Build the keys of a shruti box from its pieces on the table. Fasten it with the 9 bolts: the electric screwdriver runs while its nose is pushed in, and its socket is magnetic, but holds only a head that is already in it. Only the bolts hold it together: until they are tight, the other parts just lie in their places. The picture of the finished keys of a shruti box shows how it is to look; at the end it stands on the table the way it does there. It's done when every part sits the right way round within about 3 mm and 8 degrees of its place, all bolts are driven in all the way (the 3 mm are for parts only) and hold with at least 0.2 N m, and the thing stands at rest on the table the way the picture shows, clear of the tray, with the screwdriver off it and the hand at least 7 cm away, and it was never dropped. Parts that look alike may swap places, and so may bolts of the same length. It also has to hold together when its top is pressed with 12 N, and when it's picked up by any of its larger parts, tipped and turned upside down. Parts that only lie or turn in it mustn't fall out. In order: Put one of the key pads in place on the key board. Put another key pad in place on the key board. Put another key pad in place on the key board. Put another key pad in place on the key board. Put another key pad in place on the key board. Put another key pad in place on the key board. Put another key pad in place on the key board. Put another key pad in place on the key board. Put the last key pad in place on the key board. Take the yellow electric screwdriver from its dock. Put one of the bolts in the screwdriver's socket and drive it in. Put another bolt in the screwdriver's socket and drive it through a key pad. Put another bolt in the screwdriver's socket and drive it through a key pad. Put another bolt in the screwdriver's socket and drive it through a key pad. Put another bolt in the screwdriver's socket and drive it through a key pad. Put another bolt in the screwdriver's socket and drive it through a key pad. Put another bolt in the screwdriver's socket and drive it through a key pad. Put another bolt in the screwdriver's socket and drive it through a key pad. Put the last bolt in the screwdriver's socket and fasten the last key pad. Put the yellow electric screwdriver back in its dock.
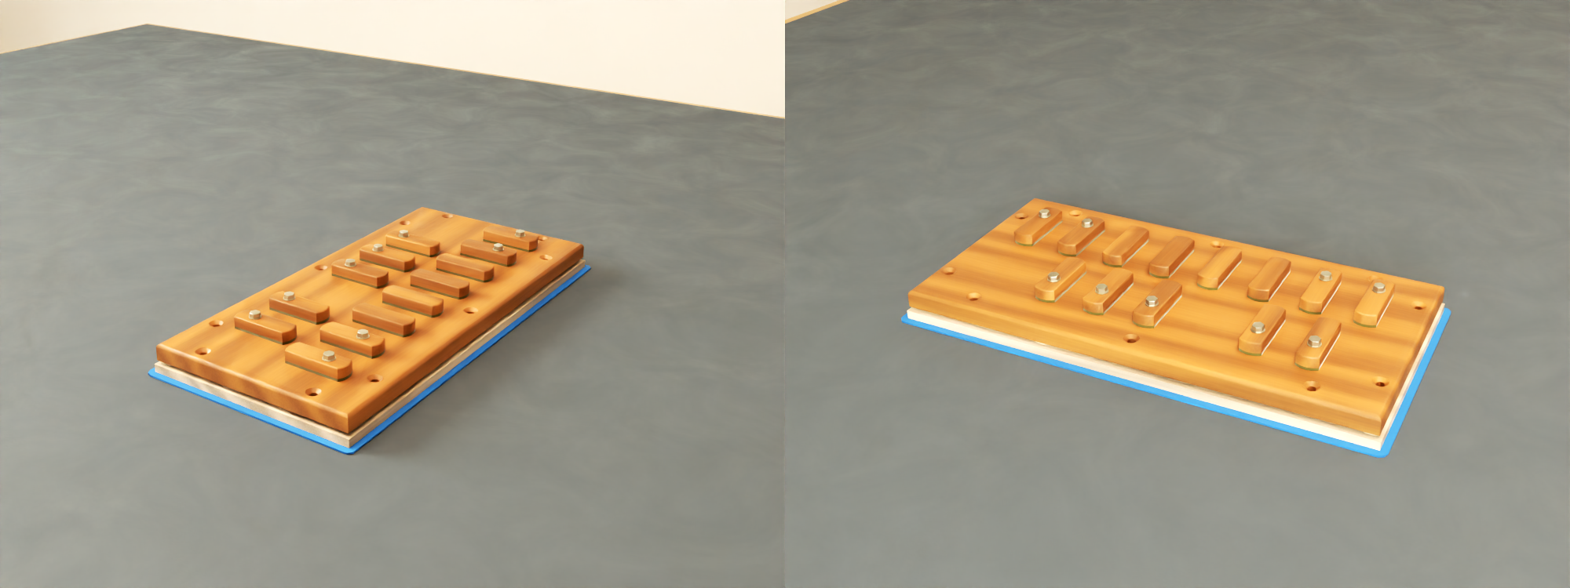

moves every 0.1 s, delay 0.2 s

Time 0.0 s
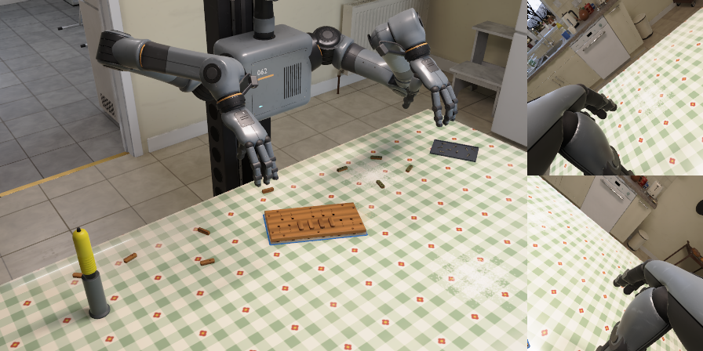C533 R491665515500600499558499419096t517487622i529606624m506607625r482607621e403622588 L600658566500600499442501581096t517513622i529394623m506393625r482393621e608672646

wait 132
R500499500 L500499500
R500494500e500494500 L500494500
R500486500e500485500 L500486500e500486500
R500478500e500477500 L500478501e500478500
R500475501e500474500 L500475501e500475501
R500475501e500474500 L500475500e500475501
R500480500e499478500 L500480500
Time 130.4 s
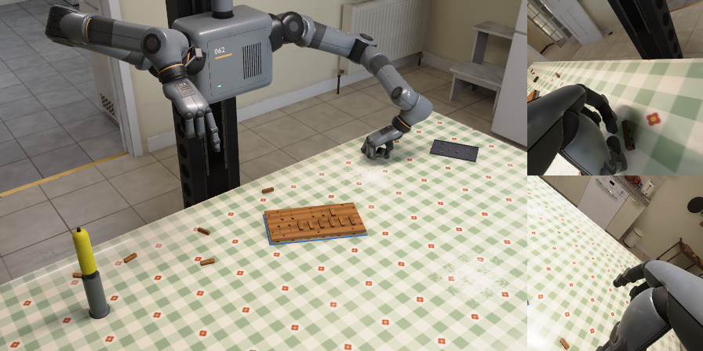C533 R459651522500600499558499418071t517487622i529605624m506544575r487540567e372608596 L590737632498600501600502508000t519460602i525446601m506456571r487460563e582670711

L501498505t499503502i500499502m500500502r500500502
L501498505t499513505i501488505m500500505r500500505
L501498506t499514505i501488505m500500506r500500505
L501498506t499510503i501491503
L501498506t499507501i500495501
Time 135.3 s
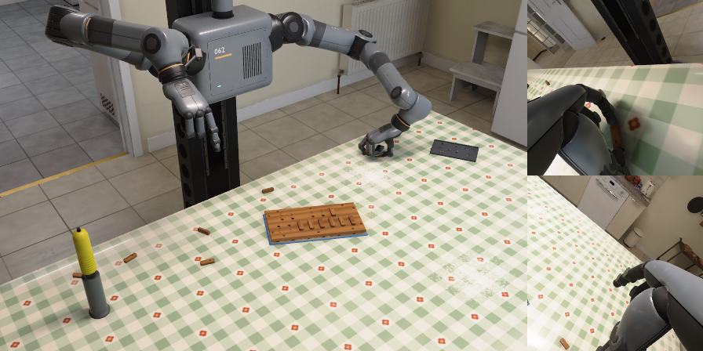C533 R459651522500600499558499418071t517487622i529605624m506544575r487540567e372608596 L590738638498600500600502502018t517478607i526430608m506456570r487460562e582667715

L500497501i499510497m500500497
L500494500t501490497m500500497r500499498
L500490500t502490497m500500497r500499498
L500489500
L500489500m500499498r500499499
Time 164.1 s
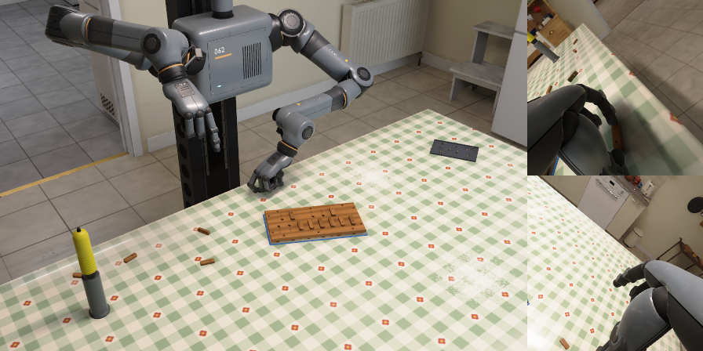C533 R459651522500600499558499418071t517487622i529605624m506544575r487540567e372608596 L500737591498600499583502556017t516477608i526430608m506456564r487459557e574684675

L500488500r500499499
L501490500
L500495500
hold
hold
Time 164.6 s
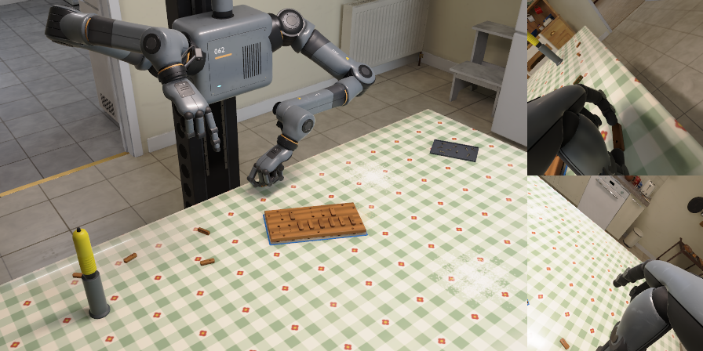C533 R459651522500600499558499418071t517487622i529605624m506544575r487540567e372608596 L500732591498600499583502556018t516477608i526430608m506455563r486457556e575682674

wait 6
Lt503490497
hold
hold
hold
hold
hold
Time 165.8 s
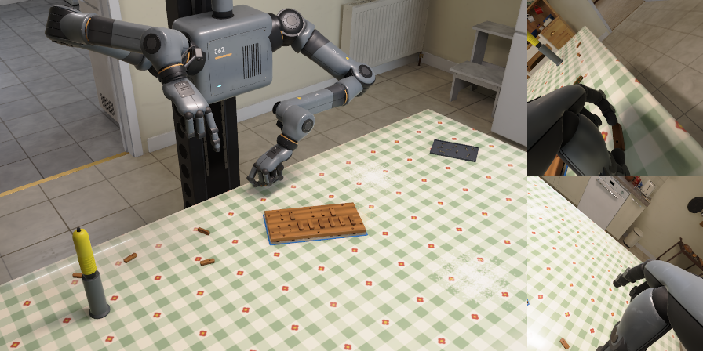C533 R459651522500600499558499418071t517487622i529605624m506544575r487540567e372608596 L500732591498600499583502556018t517477608i526430608m506455563r486457556e575682674

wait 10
L502491498
L505479495500499500500
L511472488500491500500
L518473481500481500500
L522480477500474500500i499511496
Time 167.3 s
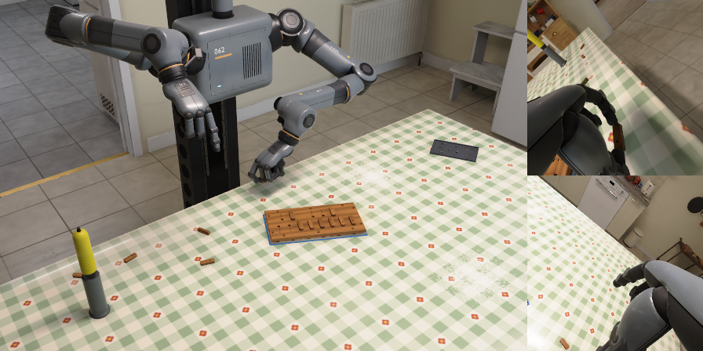C533 R459651522500600499558499418071t517487622i529605624m506544575r487540567e372608596 L502724589498600499580502560018t517477608i526430608m506455563r486457556e576680673

L524489476500471500500
L523496476500469500500
L522499476499469500500
L521500476499469500500
L522501476499469500500
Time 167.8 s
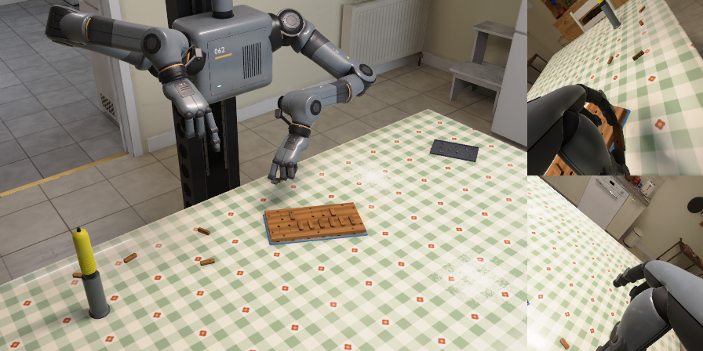C533 R459651522500600499558499418071t517487622i529605624m506544575r487540567e372608596 L515719577498600498538502592018t517477608i526430609m506455563r486457556e574683672

L522501476499469500500
L522502476499468499500t502490497
L522508476499469499500
L522515476499472499500
L519521481499480499500
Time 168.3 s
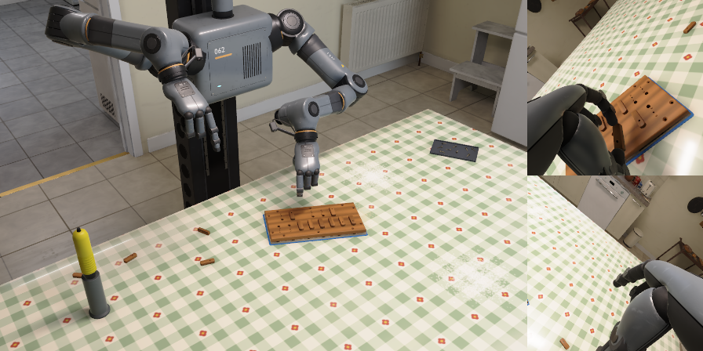C533 R459651522500600499558499418071t517487622i529605624m506544575r487540567e372608596 L526720565499600497481503598018t517477608i526430609m506455563r486457556e566689666

L512524488500490499500
L506520495
L502510499
hold
L500500500
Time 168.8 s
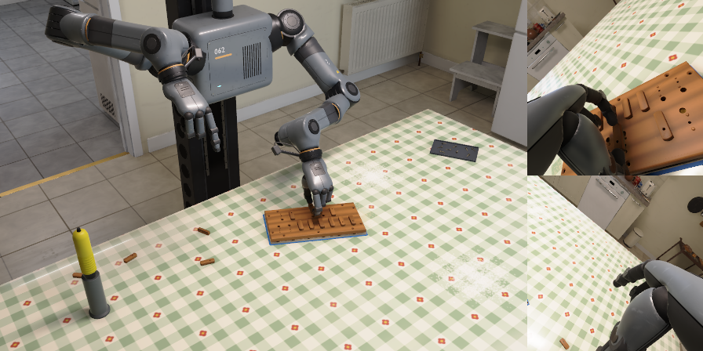C533 R459651522500600499558499418071t517487622i529605624m506544575r487540567e372608596 L532729559500600497462503593018t517477608i526430609m506455563r486457556e561692663

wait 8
Li499511495
hold
hold
hold
hold
L500501499e502498500
L500504498
L501506498
L500505499
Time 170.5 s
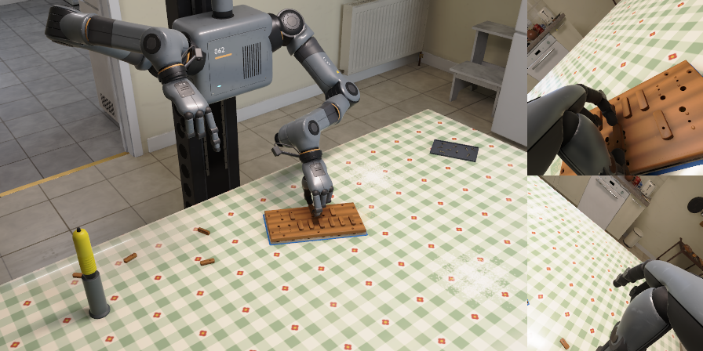C533 R459651522500600499558499418071t517487622i529605624m506544575r487540567e372608596 L532730559501600497463503593018t517477608i526430609m506455563r486457556e562692662

L500504500
L500504501
L501503501
L501503500
L500502500
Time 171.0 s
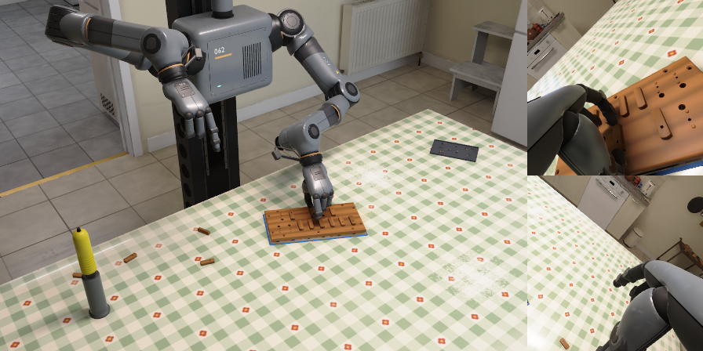C533 R459651522500600499558499418071t517487622i529605624m506544575r487540567e372608596 L532732558501600497463503593018t517477608i526430609m506455563r486457556e561692663

hold
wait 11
Lt502490498i499510496
Lt501495499i500505498
Lt500501500i500500501
Li500499500
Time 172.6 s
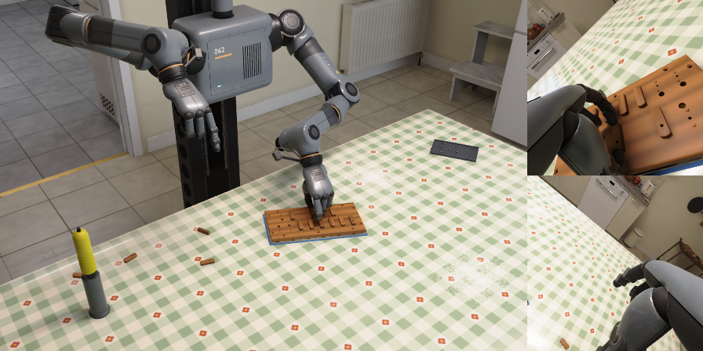C533 R459651522500600499558499418071t517487622i529605624m506544575r487540567e372608596 L532733558500600497463503593018t517477608i526430608m506455563r486457556e561692663

Lt500502500i500498500
Lt500503500i500497500
Lt500504500i500496500
Li500496500
hold
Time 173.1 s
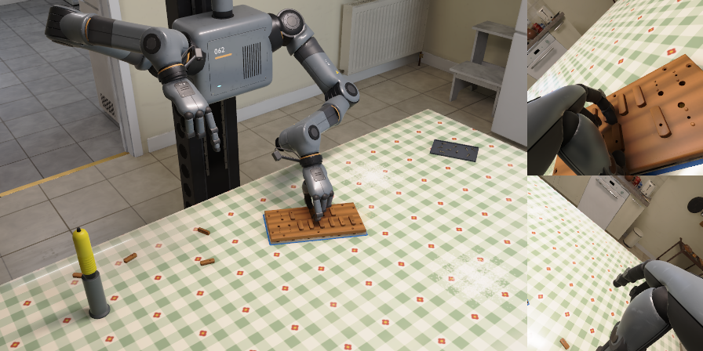C533 R459651522500600499558499418071t517487622i529605624m506544575r487540567e372608596 L532733558500600497463503593023t517481608i526428608m506455563r486457556e561692663

Li500498500
hold
hold
hold
hold
hold
hold
Li500500501
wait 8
Li500500499
hold
hold
hold
Li500501500
hold
hold
Li500500501
hold
hold
hold
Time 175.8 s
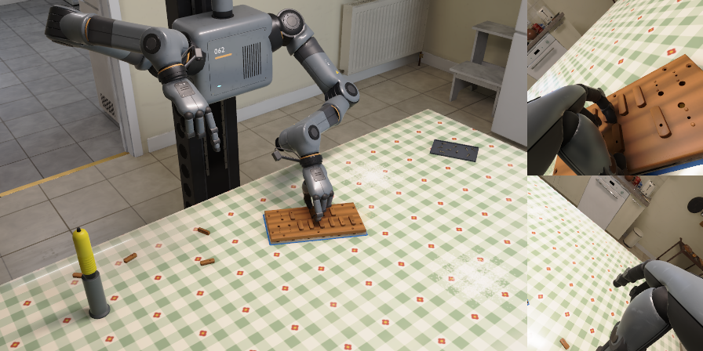C533 R459651522500600499558499418071t517487622i529605624m506544575r487540567e372608596 L532733558501600497463503593025t517482608i527426608m506455563r486457556e561692663

hold
hold
hold
hold
hold
hold
hold
Li500499500
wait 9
R500502499500499500500t500503501i499495502 L501498500
R500512496500493500500t500505501 L502487502
R500525493500486500500i499493501 L503473504
R500538492500479500500t500503501i500495500 L508462507m500501504r500501504
R500547491500474500500t500506501i500494500 L514457511500499500500m500500506r500501505e515486504
R501552491500471500500t500507501 L521459516500497500500m500499507r500501505
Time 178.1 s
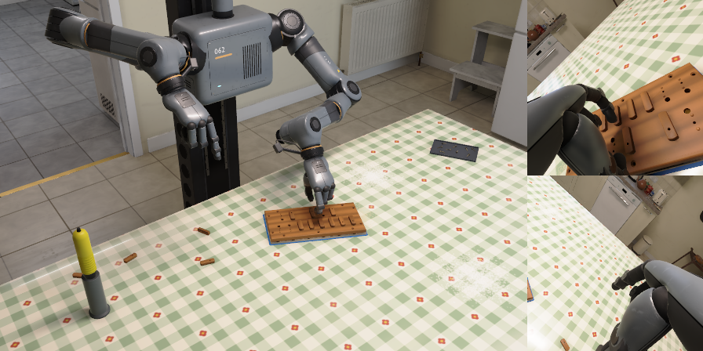C533 R459660520500600499572499431062t517492623i528597625m506544575r487540567e372610594 L534723560500600496463503593026t517482608i527425608m506456564r486458557e564690663

R501552491500470500500t500509500i500493499 L527463520501496500500m500500506r500501506
R500552491500470500500t500509497i500496500 L531470524501495500500m500500505r500501505
R499551490499471500500t500510492i500495497 L533475527501495500500t501501500m500501504r500501505
R499551490499471500500t500508491i500495493 L535477527501495500500
R498551490500472500500i500492490 L536477527501494500500i500499501e516489525
